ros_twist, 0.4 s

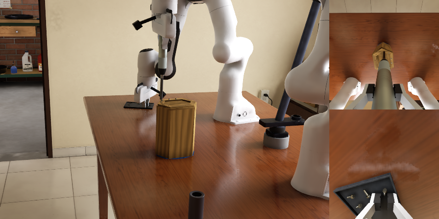R 416 -593 16, 0 0 -100, 61 79 0, 10. L 488 1 413, 1 0 -100, 0 -100 0, 31. Camera 859 1435 626, -25 -92 -29, -97 25 3

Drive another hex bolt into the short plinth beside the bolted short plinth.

right_twist: {linear: {x: 0.000, y: 0.000, z: 0.000}, angular: {x: 0.00, y: 0.00, z: 0.00}}
right_gripper: {position: 0.010}
left_twist: {linear: {x: 0.001, y: -0.003, z: -0.007}, angular: {x: 0.00, y: 0.00, z: 0.00}}
left_gripper: {position: 0.022}
